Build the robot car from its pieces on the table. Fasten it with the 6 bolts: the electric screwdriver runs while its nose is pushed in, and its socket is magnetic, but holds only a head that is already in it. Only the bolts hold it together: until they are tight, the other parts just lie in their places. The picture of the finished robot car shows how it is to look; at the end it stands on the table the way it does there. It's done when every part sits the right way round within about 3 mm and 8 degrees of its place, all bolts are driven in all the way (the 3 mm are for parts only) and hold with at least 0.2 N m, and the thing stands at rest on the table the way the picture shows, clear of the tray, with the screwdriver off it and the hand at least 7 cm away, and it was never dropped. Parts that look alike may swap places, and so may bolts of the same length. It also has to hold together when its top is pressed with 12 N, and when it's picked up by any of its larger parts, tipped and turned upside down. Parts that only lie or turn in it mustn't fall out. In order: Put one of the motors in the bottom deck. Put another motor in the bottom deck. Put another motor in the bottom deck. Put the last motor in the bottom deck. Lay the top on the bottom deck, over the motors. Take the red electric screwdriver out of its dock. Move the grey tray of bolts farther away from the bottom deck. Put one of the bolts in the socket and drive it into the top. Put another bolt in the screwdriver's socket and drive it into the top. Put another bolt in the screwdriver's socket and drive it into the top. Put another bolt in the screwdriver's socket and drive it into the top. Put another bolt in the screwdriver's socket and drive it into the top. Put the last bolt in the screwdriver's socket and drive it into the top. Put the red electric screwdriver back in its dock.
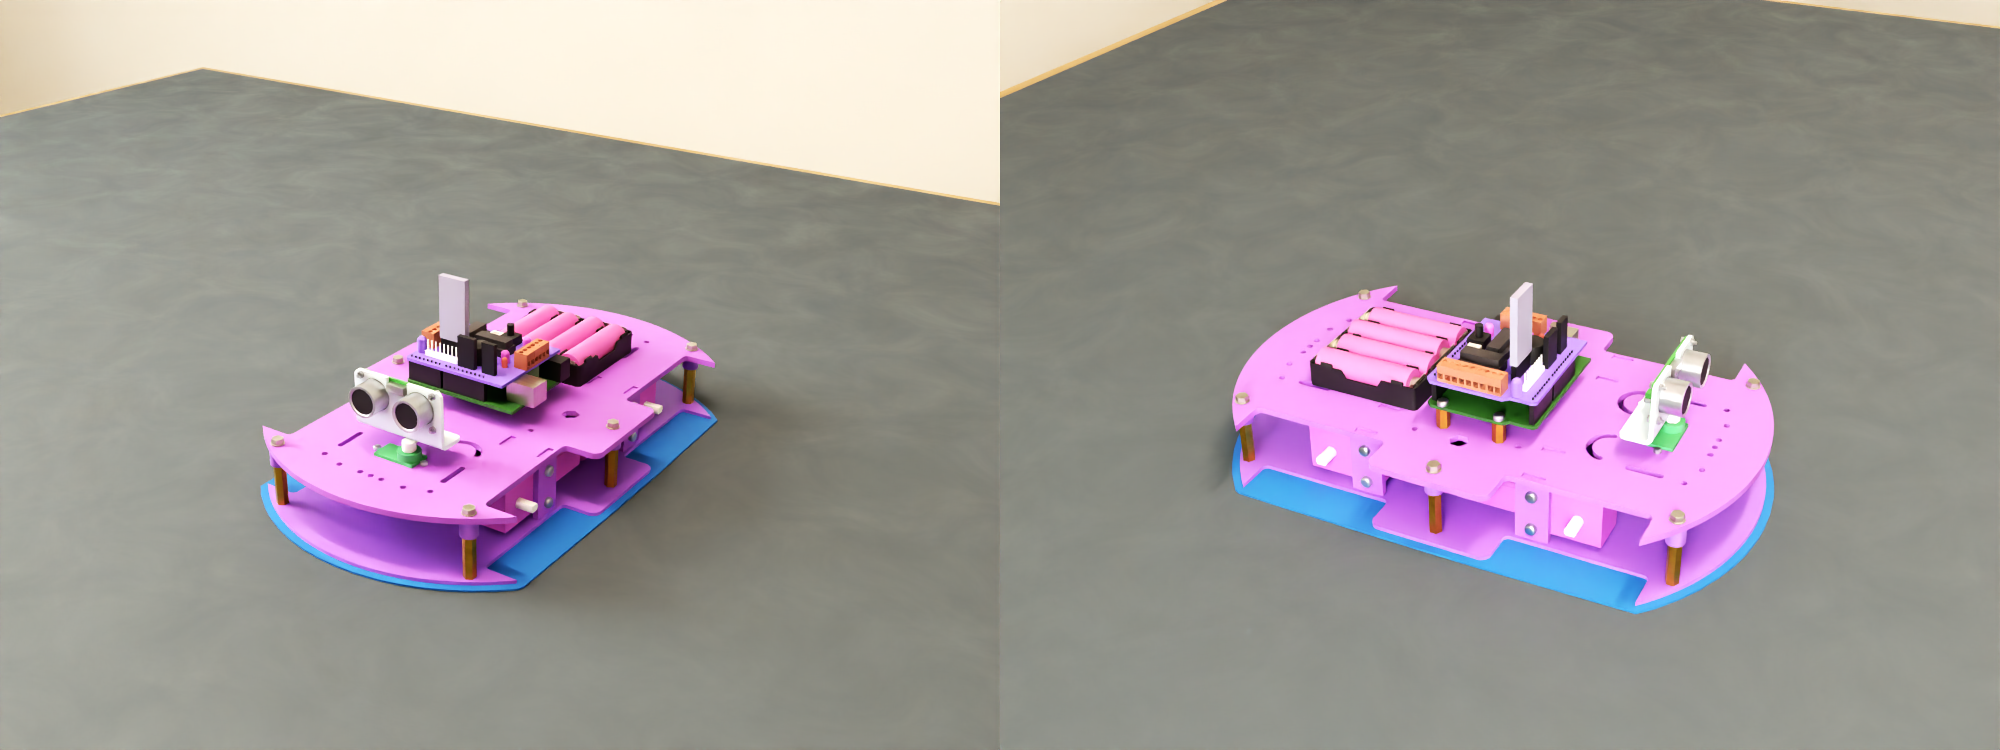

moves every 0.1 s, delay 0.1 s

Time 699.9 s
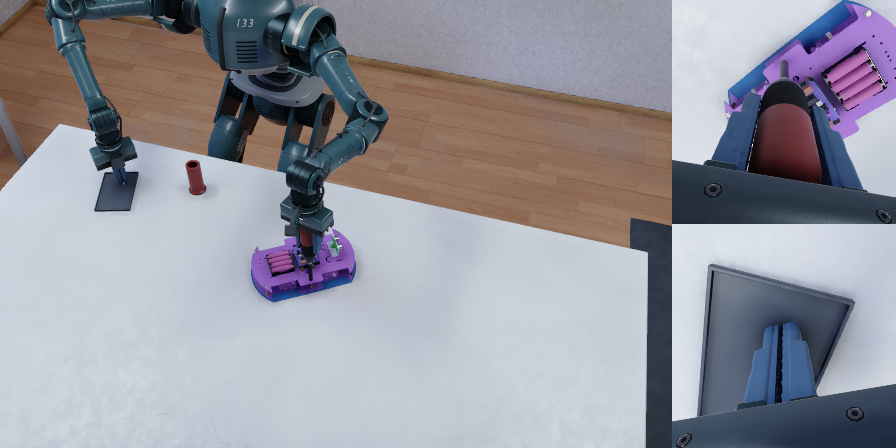C548 R354841602496600504587501550001e329739657 L487800512504600499416504553036e521764577

hold
Le483535499
hold
hold
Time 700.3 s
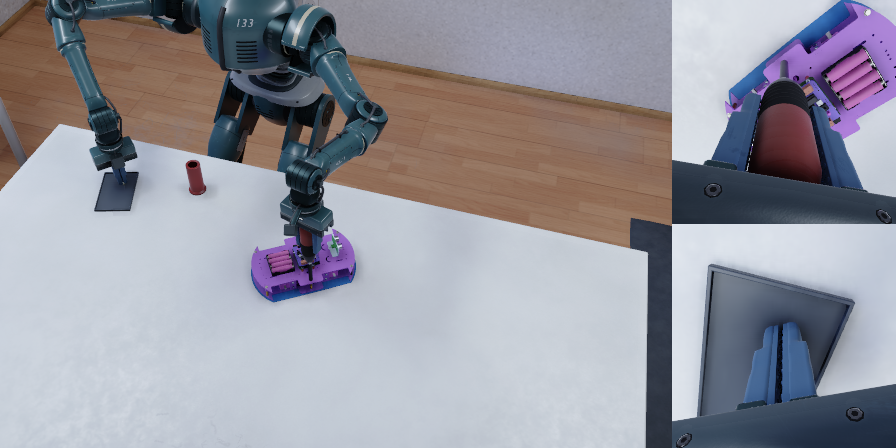C548 R354841602496600504587502550001e329739657 L487799512505600499416505554036e519767576

hold
hold
hold
hold
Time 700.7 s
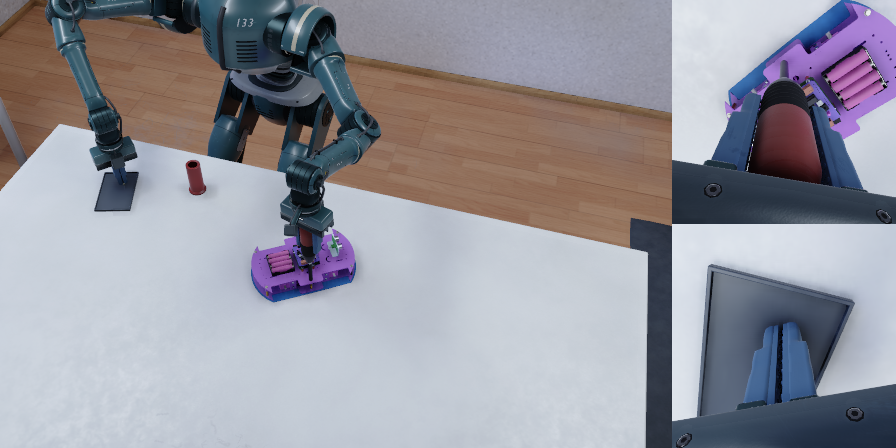C548 R354841602496600504587501550001e329739657 L487800512504600499416504554036e516773576

hold
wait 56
R501495499 L499503500
R502484498499499499500e494498510 L499497500e502494499
R509477492495497495500e487504517 L499490500e503488499
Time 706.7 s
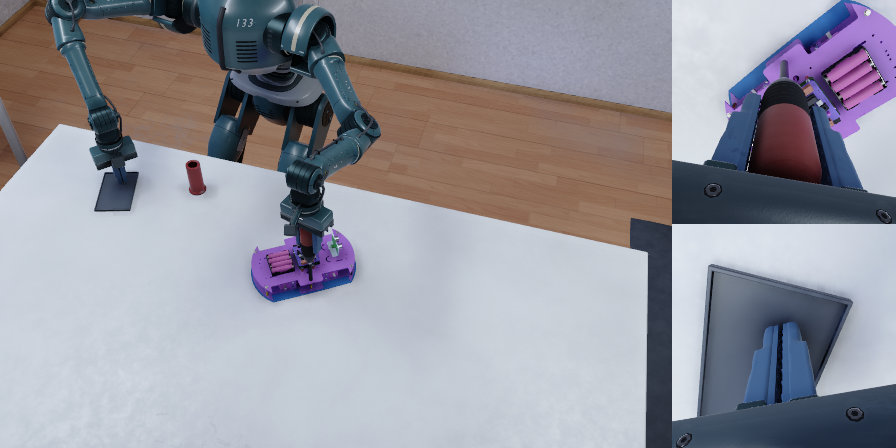C548 R355839602496600504587501550001e329739657 L487799512504600499416504554036e516773576

R522480483488495488500e483515520 L500484500e502485498
R532484475482493483500 L497472501e501479497
R539487471478492480500 L493463505e501473497
R541488469476491478500 L487456509e499470498
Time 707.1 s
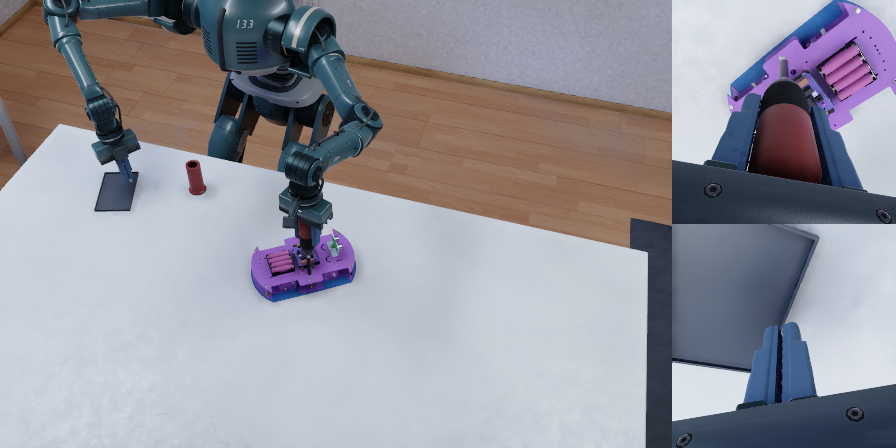C548 R367830593518597482581496559001e322745666 L486789513504600499416503554036e517763575

R542488470476490477500e491532510 L481454513e497469498
R541487471476491477500 L473461518e496471498
R540488471477491477500 L466472523e495478499
R540485470476491478500 L458481526e494481499
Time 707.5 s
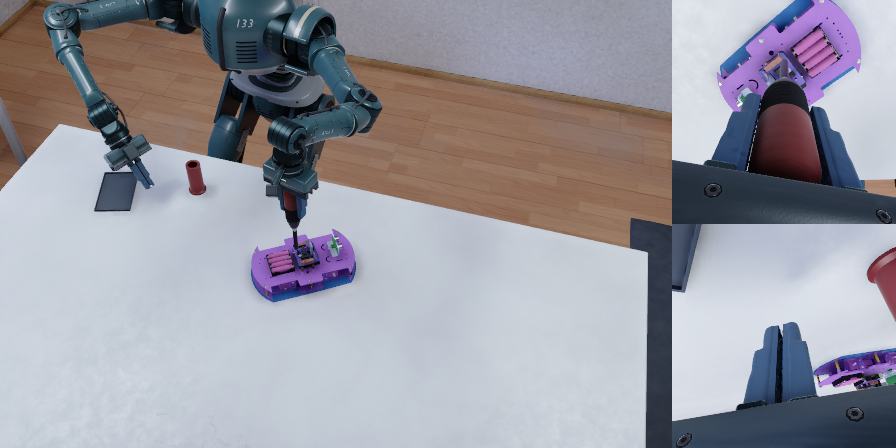C548 R382824582547578459572494569001e319755668 L477774519504600499416504554036e516754575

R540488473476491478500 L456492528e493485499
R537485474477492479500 L454496528e491482499
R532489478480493481500 L454499528e488481499
R524489482484495485500 L453498527501501501500e483481498
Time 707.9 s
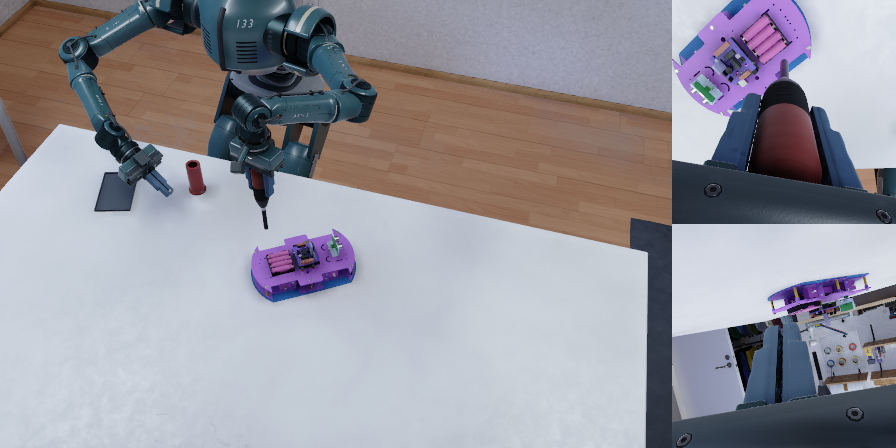C548 R397818571572544446561498580001e323781668 L459771531504600499416504554036e514747574

R517493488489496490500 L453499528e480481498
R510496493494498494500 L454500529
L453499529e473491496
L453500530
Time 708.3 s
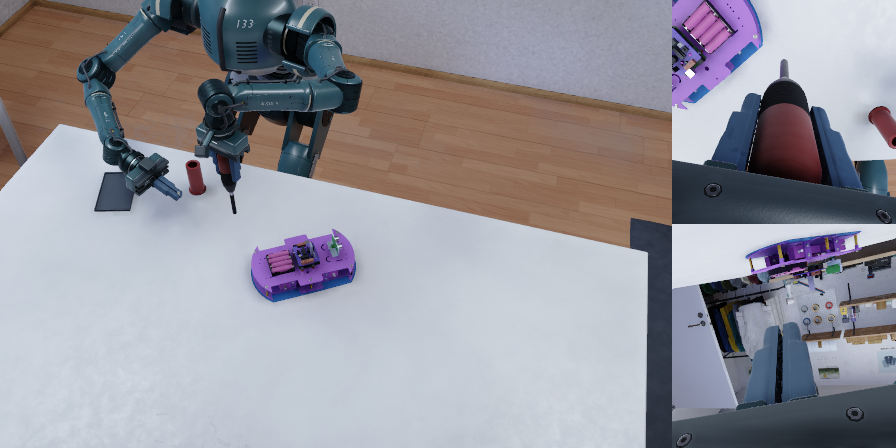C548 R403816567579527445557502582001e332796667 L439771543503600500416503555036e506740573

L454499530
L455499530
L456499530e466493500
L457499529
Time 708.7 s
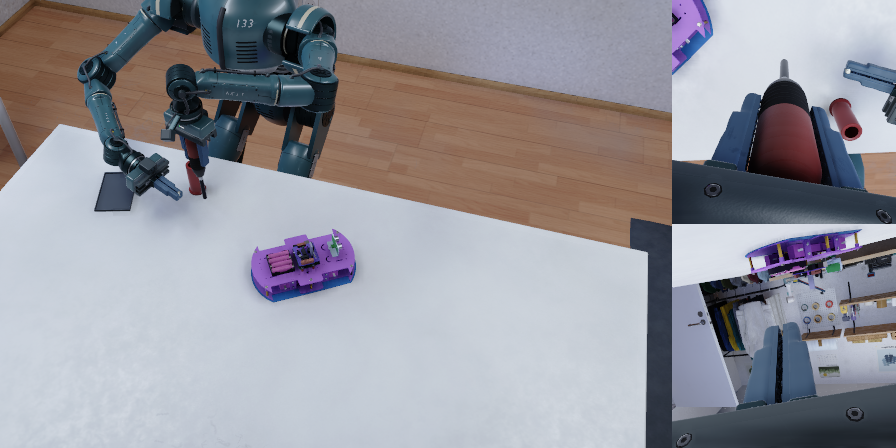C548 R403816567579527445557502582001e332797667 L420771555503600500416503555036e492738572

L460499526
L467502521
L478508514
L488513508
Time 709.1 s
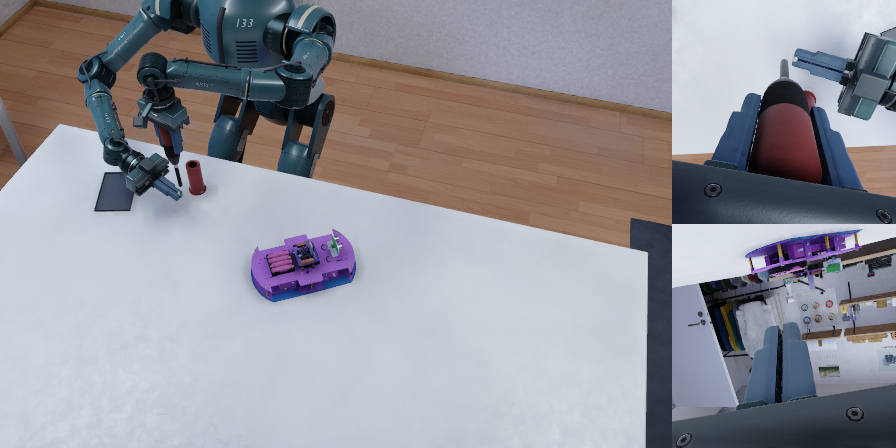C548 R403816567579527445557502582001e332796667 L405772566503600500416503555036e478736573

L495514504
L499510502
hold
hold
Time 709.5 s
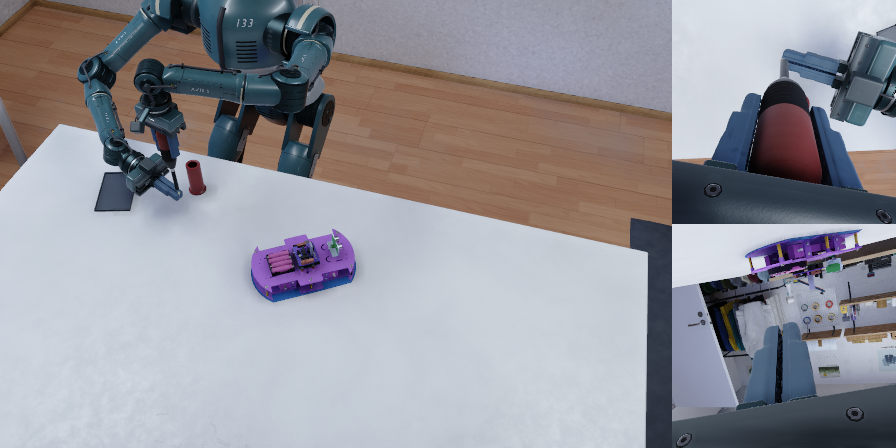C548 R403816567579527445557502582001e332796667 L403777567503600500416503555036e476738573

L500499500
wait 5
Le497512498
Le495522497
Le493524497
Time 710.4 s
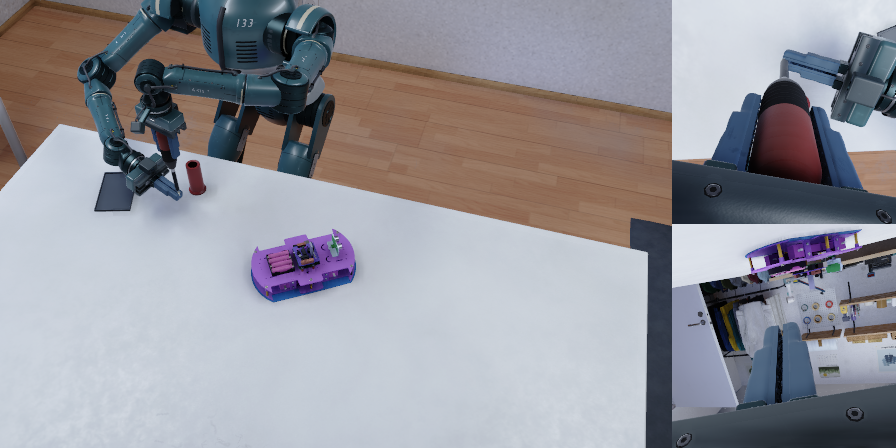C548 R403816567579527445557502582001e332796667 L403777567503600499416503555036e476740573

Le493522498
Le494517499
hold
hold
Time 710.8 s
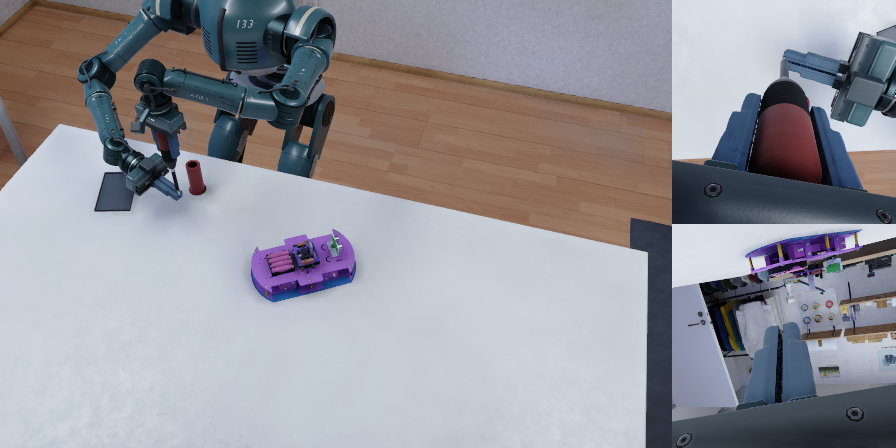C548 R403816567579527445557502582001e332797667 L403777567503600500416503555036e473750572

hold
hold
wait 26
L500500500
L501502500
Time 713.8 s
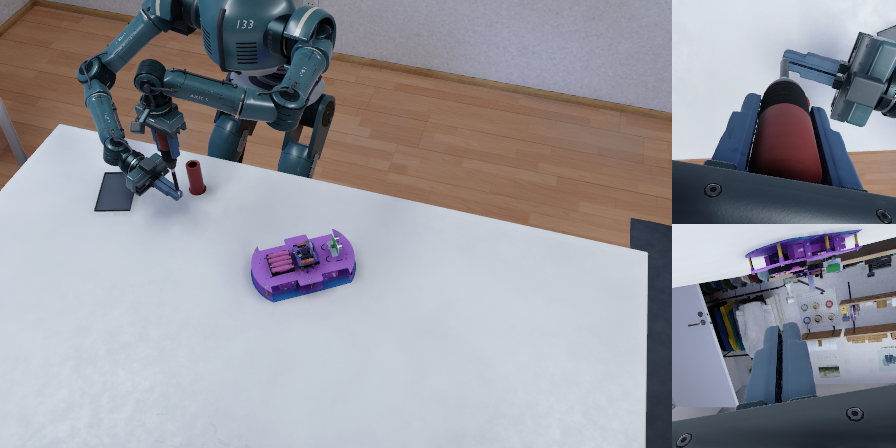C548 R403816567579527445557502582001e332797667 L403777567503600499416503555036e473750572

L501505501
L501506501
L500504500
L500501500500501500500
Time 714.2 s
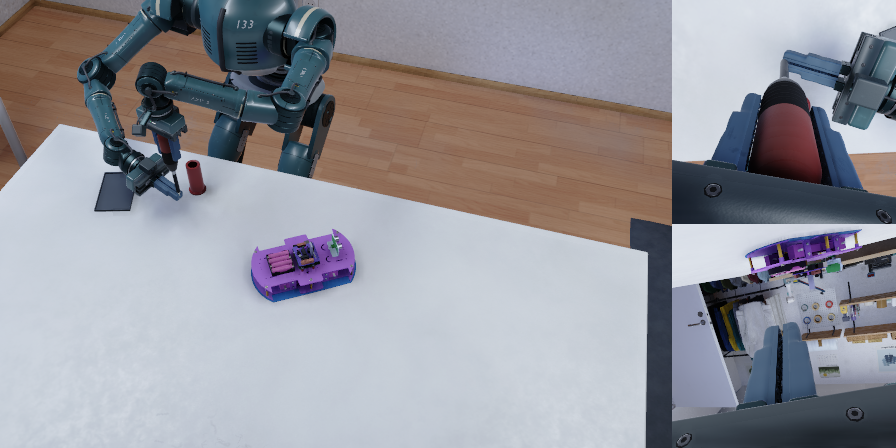C548 R403816567579527445557502582001e332797667 L403780567503600500416503555036e474751571

L500500500500508500500
L500500500500515500500
L500500501500518500500
L500500501500519500500
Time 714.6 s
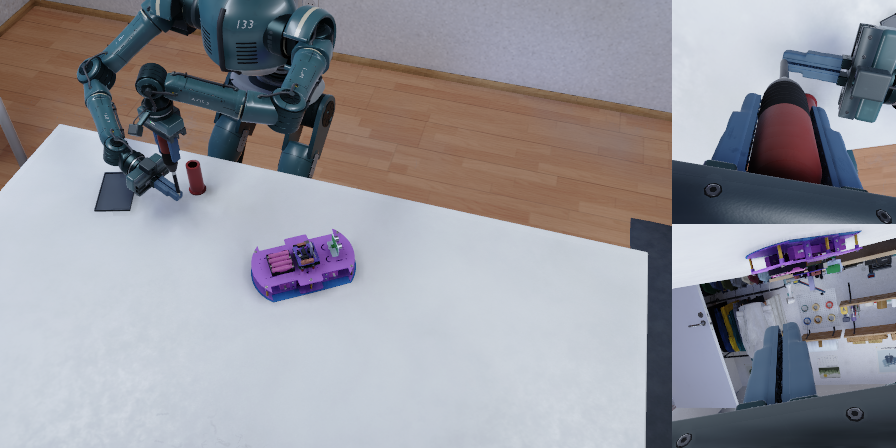C548 R403816567579527445557502582001e332797667 L403780567503600499425503566036e473752571

L501500501500519500500
L501500500501519500500
L501501499500519500500
L501500499500516500500
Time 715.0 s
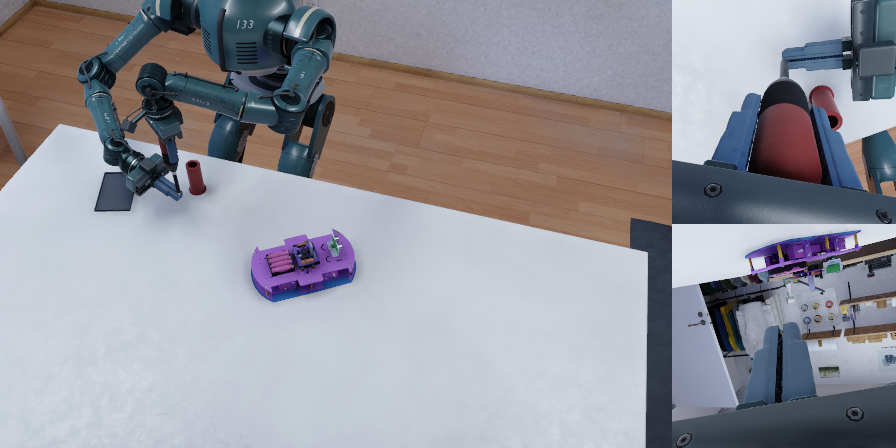C548 R403816567579527445557502582001e332797667 L403780567503600499449502586036e473752571

L500500499500503500500
L499500499500489499500
L498501500500482499500
L498500501499481500500
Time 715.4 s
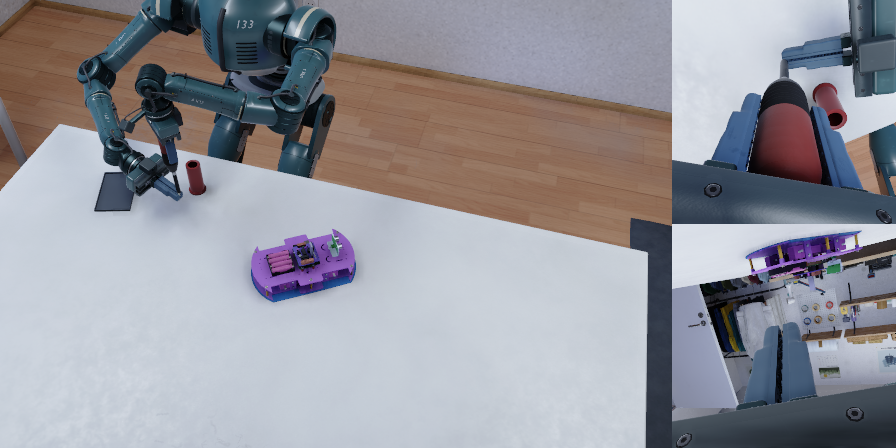C548 R403816567579527445557502582001e332797667 L403780567503600499445502584036e473752571

L499500502499481501500
L500500502500481501500
L501500501500481501500
L501500500501481501500
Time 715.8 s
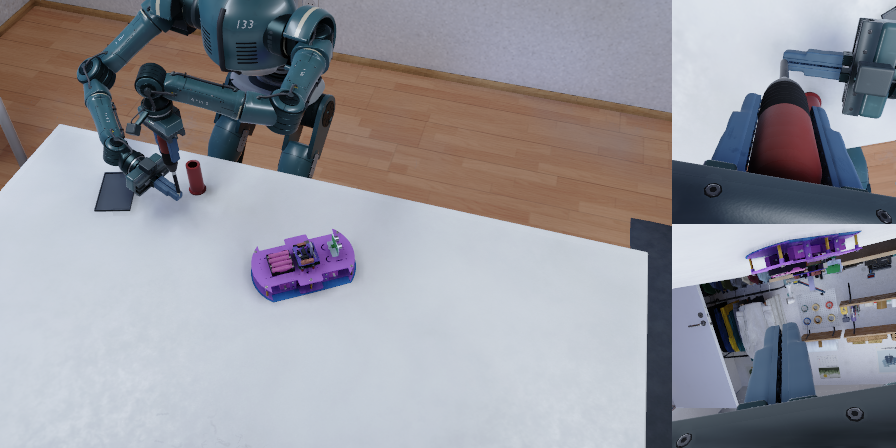C548 R403816567579527445557502582001e332797667 L403780567503600499424503565036e473753572

L501500500501481500500
L500500500500481500500
L499500500500481500500
R500499500 L499500500500481500500
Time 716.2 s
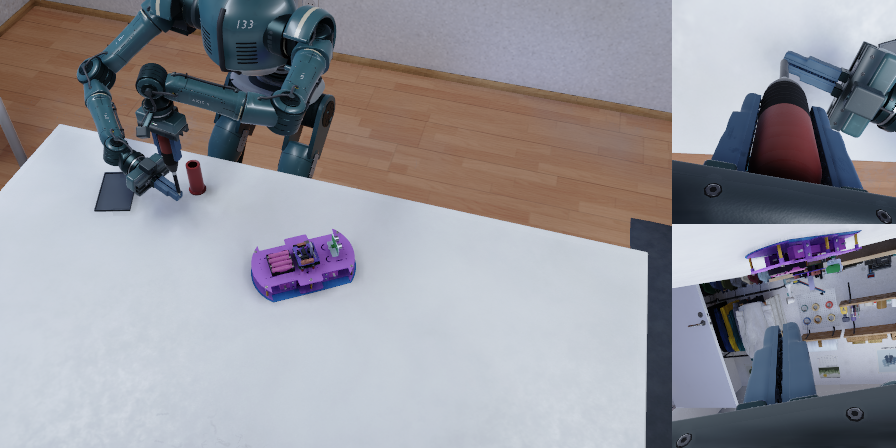C548 R403816567579527445557502582001e332797667 L403780567503600500409503542036e473753571

L499500501500482500500
L500499501500482500500
L500499501500481501500
L500499500500482501500
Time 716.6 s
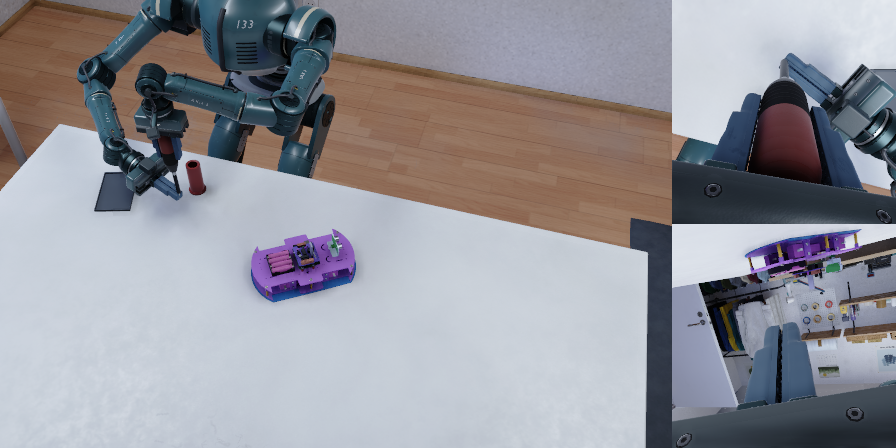C548 R403815567579527445557502582001e332797667 L403780568503600500401503516036e473753571

L500499500501489500500
L500499500501496500500
L500499501
hold
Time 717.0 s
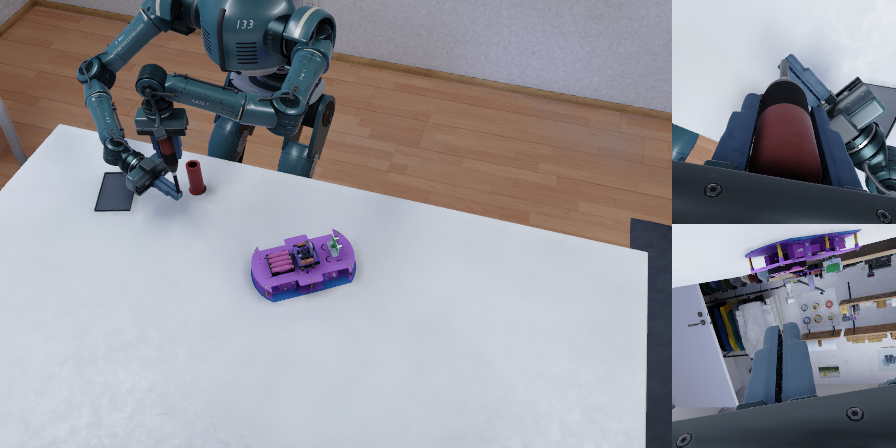C548 R403816567579527445557502582001e332797667 L403780567503600501400503502036e473754571

Le491523502
Re502501501
hold
hold
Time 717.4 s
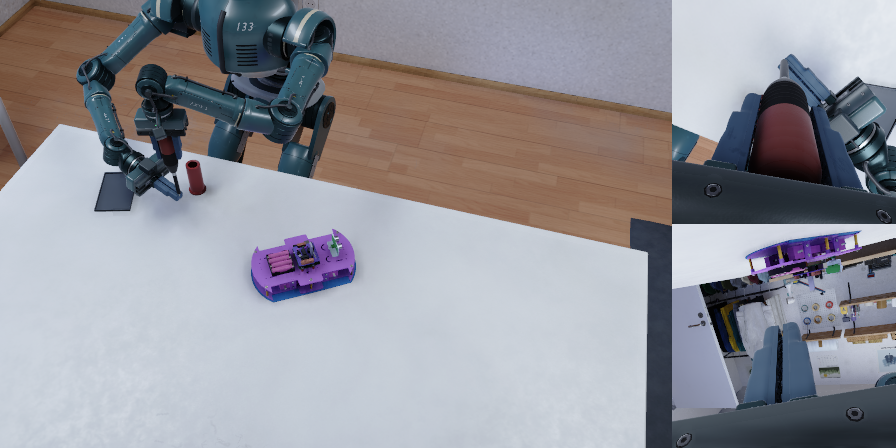C548 R403815567579527445557502582001e332798667 L402780567503600501400503502036e471759572

hold
hold
hold
hold
R500500500500500500514
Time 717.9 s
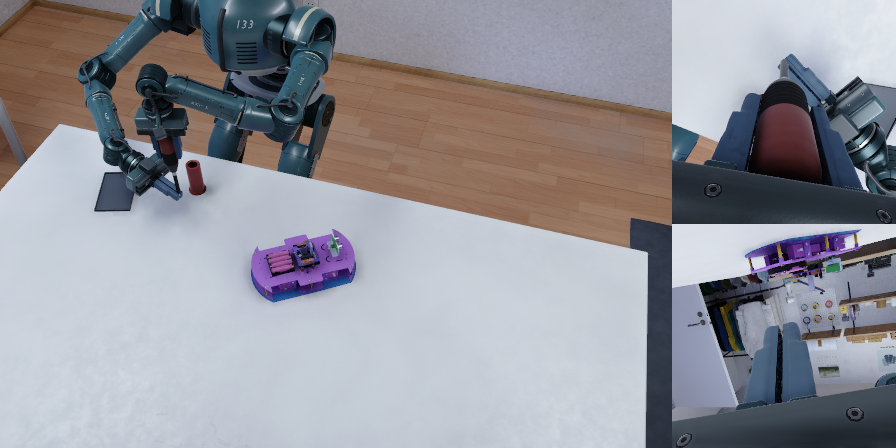C548 R403816567579527445557502582001e332797667 L403780568503600501400503502036e471758572

R500500500500500500510
hold
hold
hold
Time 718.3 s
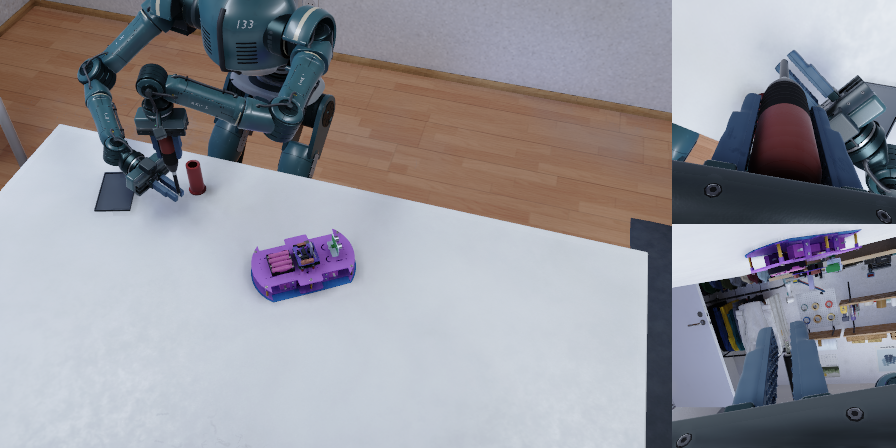C548 R403816567579527445557502582011e332797667 L403780568503600502400503502036e471758572

L500498500e502496500
L500497500
L500496500e503491499
L500495500
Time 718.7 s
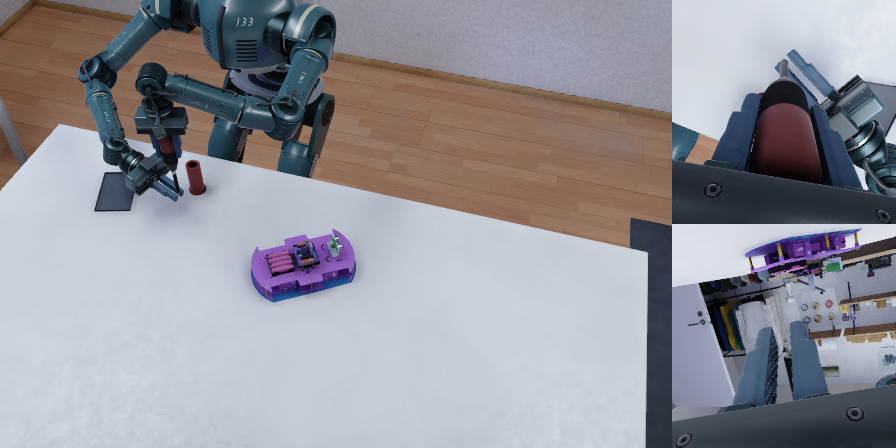C548 R403815567579527445557502582011e333796667 L403780568503600501400503502036e471757572

L500491499e503487500
L501491500
L501493500
hold
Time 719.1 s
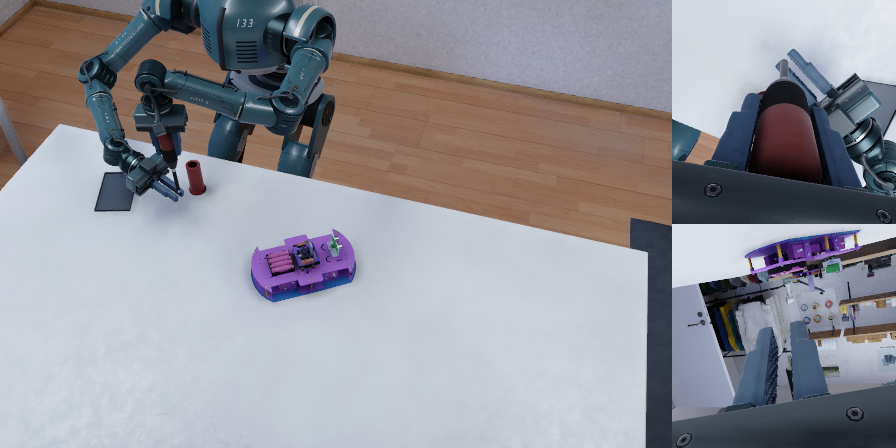C548 R403816567579527445557502582011e333797667 L403777568503600501400503502036e472753572

hold
hold
hold
hold
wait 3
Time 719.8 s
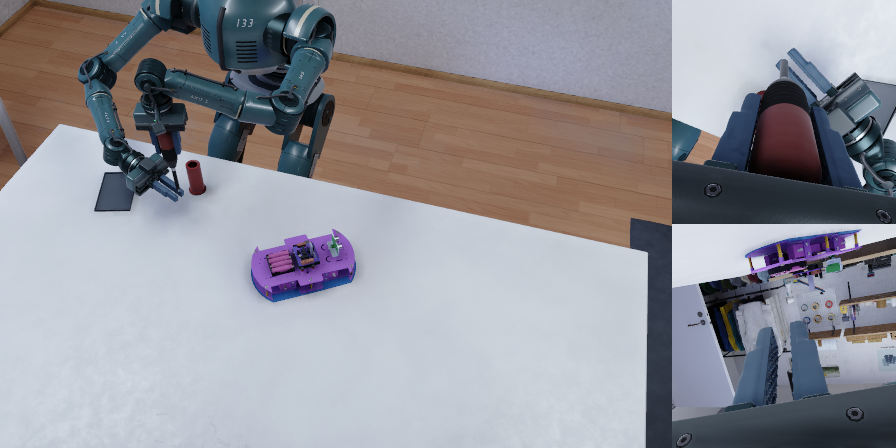C548 R403816567579527445557502582011e333797667 L403777568503600501400503502036e472753572

hold
hold
hold
hold
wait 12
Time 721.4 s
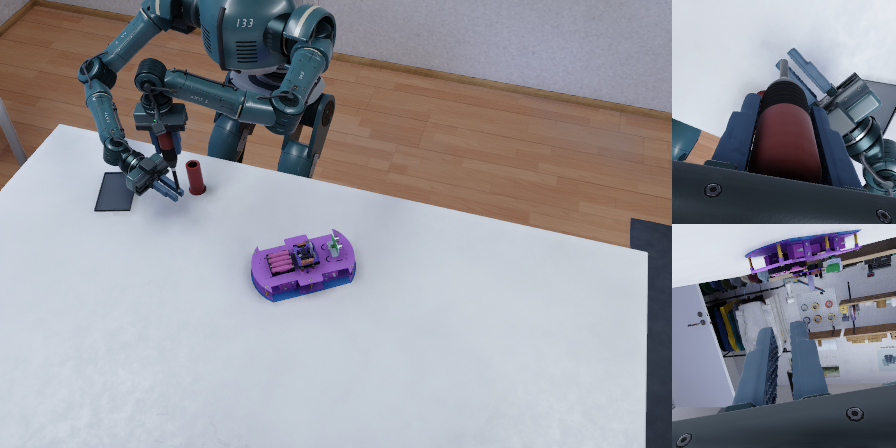C548 R403816567579527445557502582011e333797667 L403777568503600501400503502036e472753572

hold
hold
hold
hold
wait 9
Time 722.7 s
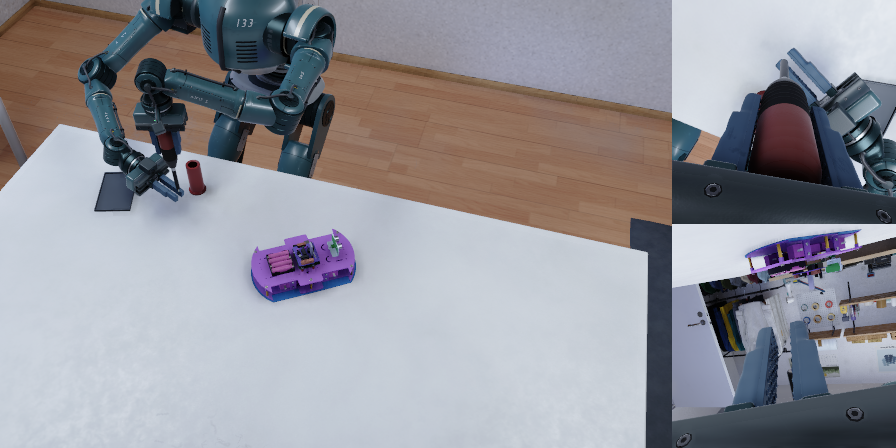C548 R403816567579527445557502582011e333797667 L403777568503600501400503502036e472753572

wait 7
R499500501 L502498500e503495500
R492497505 L510495498500502500500e512491498
R485494510 L520493495499504500500e523487497
R480489513 L534497492499507501500e539484497
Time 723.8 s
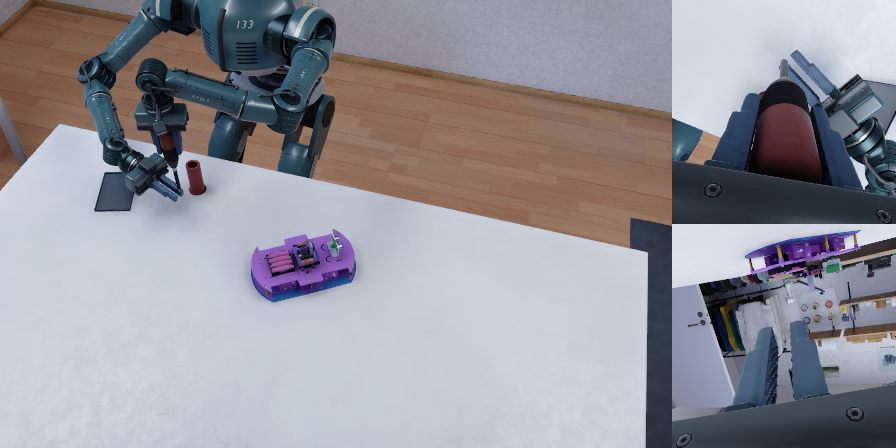C548 R402815568579527445557502582011e332797668 L404776567503600501400503503036e474751571

R478489515500499500540 L545505488500510500500e551484499
R477483513500500500540 L550506485501511500500e554484502
R481483512499500500540 L551506484500511499500
R487487509500500500536 L552508484500511499500
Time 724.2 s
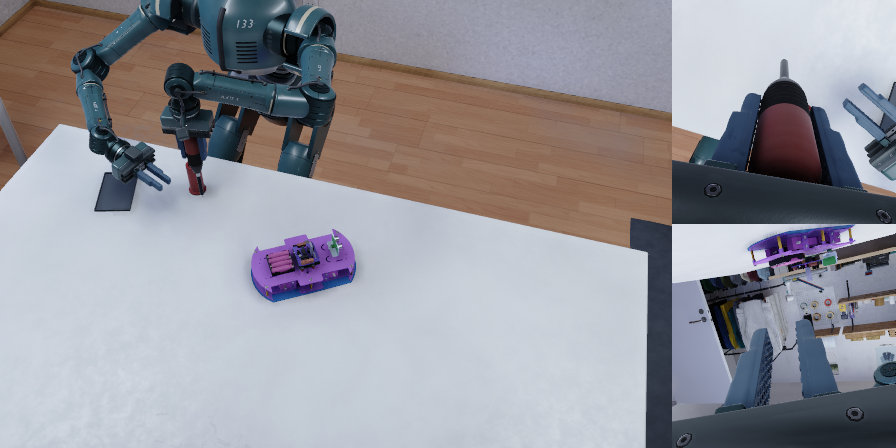C548 R393810573579527445557502582024e326793675 L421777562502600501401502516036e493745571

R492491505 L552509484500511499500e546508509
R496495502 L552509484500510500500
L552508485500510500500
L552508485500511500500
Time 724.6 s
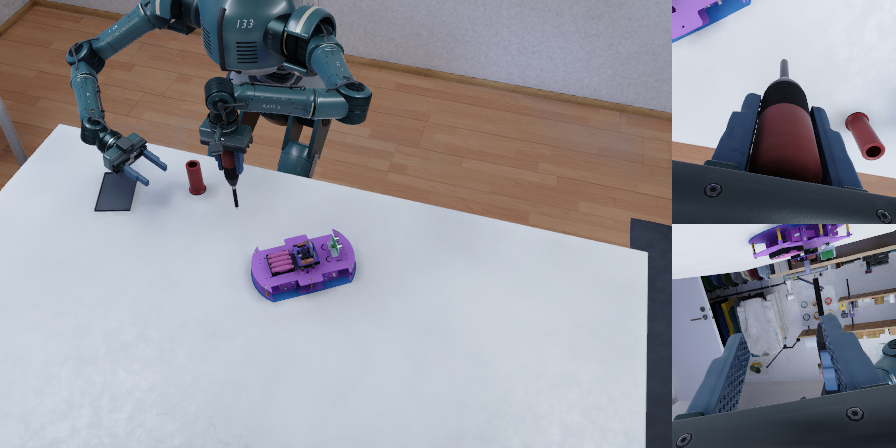C548 R389806576579527445557502582060e323791678 L443781555503600500405502531036e513748574

L551508486500511499500
L552508486500511499500
L550508487500510499500
L542512490500508500500e527504519
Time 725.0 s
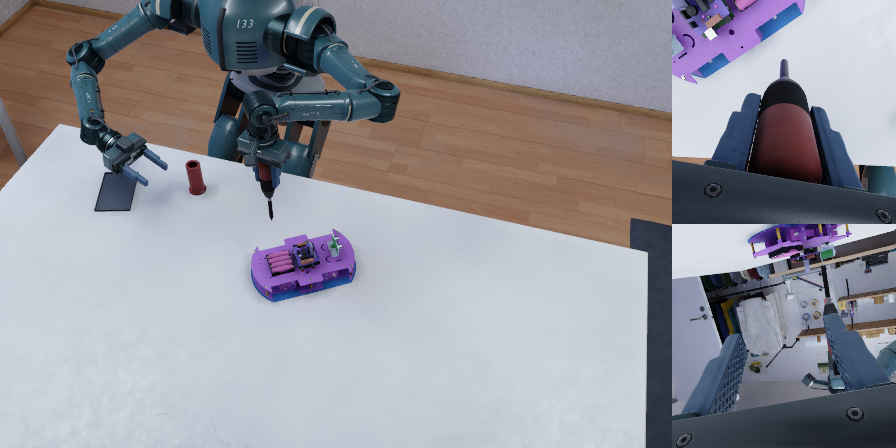C548 R389806576579527445557502582060e323791678 L465785549503600500411503546036e530752581

L529517493500506500500
L515516496
L505512499
L501506500
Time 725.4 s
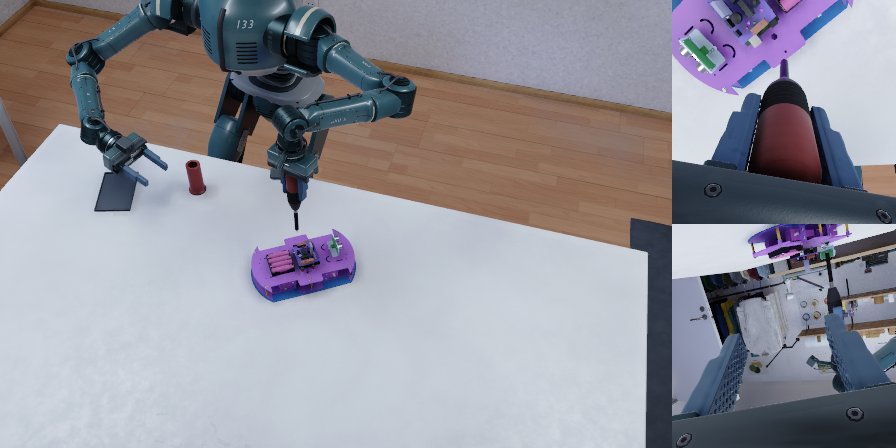C548 R389806576579527445557502582060e323791678 L479792546503600500416502554036e538754587

L500502500
hold
hold
hold
L500498501500501500500
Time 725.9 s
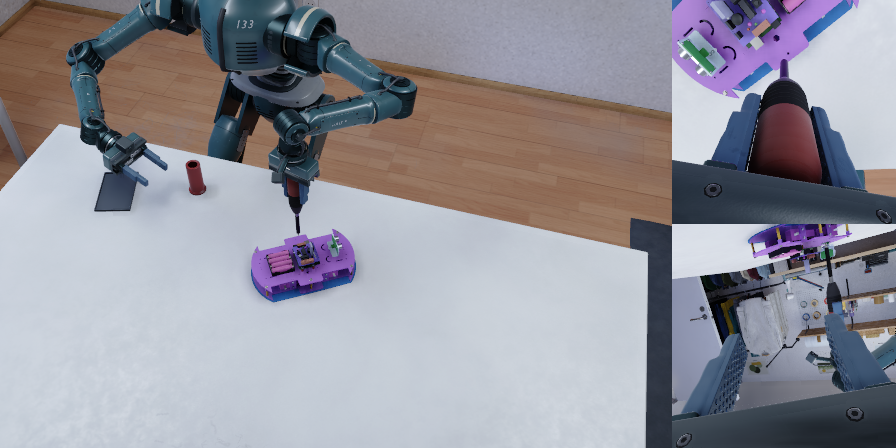C548 R389806576579527445557502582060e323791678 L479794545503600500416503554036e539755587

hold
L500499500
hold
hold
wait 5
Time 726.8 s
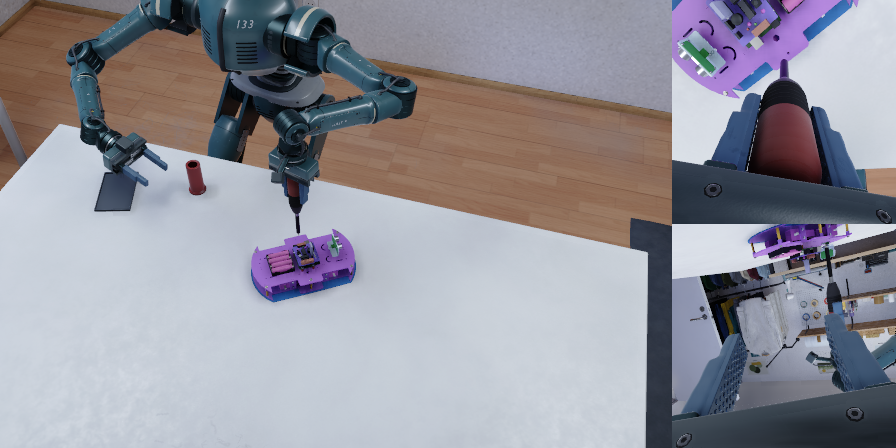C548 R389806576579527445557502582060e323791678 L479794546503600500416503555036e539755587

hold
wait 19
L501498497
L502497495
L502498496499500500500
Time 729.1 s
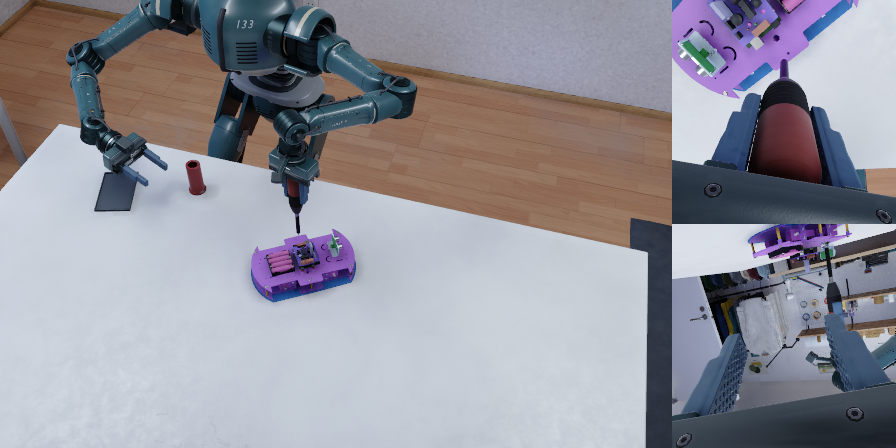C548 R389806576579527445557502582060e323791678 L479794545503600500416503555036e539755587

hold
hold
hold
hold
